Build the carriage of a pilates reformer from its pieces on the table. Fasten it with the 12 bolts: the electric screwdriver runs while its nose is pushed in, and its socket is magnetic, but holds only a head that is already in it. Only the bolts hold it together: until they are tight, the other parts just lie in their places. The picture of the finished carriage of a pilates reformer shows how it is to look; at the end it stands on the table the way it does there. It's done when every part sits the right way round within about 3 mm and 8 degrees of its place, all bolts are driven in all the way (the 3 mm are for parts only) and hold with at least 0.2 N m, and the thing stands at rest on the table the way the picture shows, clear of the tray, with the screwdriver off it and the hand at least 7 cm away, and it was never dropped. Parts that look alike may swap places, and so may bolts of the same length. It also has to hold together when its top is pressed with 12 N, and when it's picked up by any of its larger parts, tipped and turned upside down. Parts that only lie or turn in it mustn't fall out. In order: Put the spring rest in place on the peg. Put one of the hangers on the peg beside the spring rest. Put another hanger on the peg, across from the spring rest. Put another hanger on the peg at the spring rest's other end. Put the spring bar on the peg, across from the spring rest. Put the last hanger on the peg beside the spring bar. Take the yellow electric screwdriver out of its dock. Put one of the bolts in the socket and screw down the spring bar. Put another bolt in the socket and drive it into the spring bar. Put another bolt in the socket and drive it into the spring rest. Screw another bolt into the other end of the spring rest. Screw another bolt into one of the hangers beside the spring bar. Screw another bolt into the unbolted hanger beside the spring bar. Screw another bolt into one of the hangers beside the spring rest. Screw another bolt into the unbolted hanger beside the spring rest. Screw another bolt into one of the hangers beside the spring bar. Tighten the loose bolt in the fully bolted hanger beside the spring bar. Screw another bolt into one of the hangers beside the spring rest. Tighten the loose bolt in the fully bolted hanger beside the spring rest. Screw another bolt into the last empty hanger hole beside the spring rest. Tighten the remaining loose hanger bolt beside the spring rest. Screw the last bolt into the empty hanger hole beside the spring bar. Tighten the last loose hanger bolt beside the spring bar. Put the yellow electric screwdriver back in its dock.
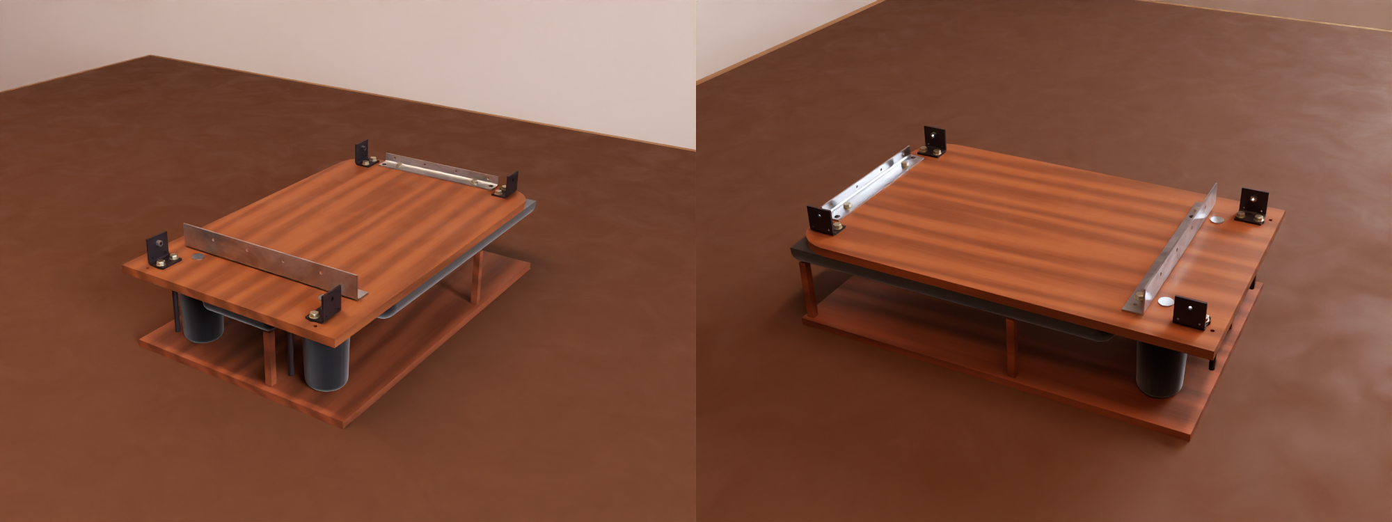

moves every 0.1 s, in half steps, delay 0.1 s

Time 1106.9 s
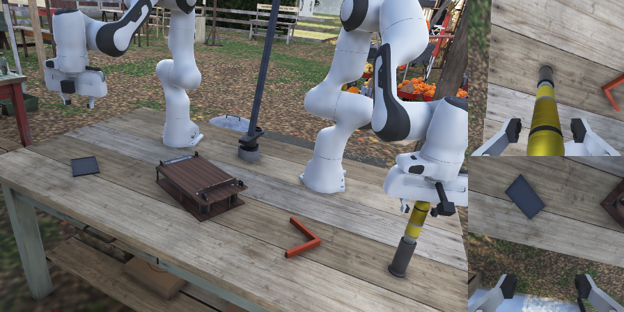C526 R377591512500600501598500479070e438500607 L627615420501600499401501514060e609501519

L502440499
L500420500
L500408500e533498553
L501410502
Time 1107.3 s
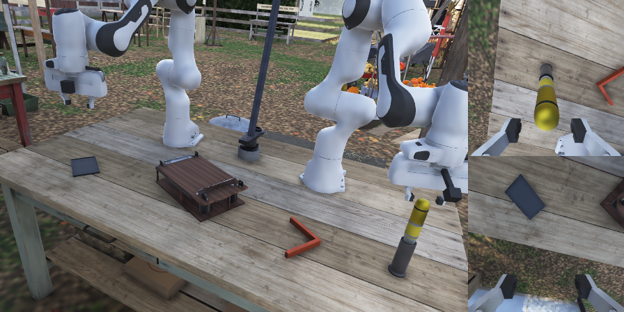C526 R377591512500600501598500479070e438500607 L628603420501600499401501514060e613500527

L500428500
L498450501
L498474501503502500500
hold
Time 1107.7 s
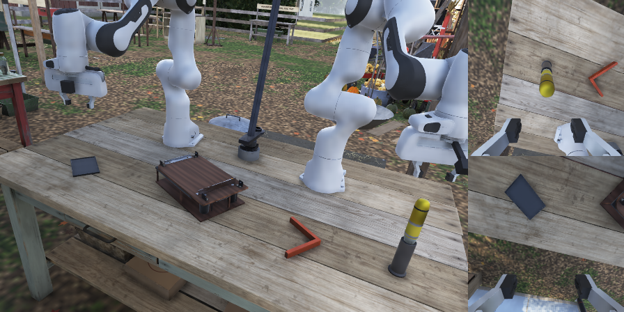C526 R377591512500600501598500479070e438500607 L628588421501600499401501514060e617501535

hold
hold
hold
hold
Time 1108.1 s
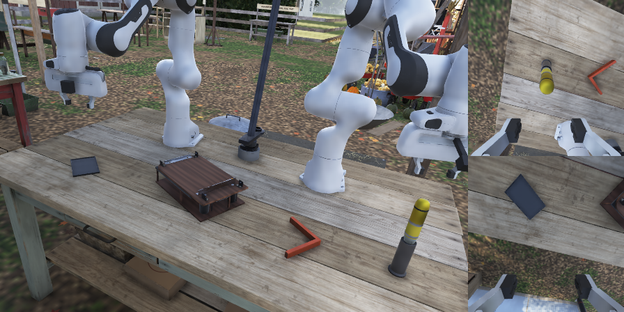C526 R377591512500600501598500479070e438500607 L628587421501600500401501514060e617501535

hold
hold
hold
hold
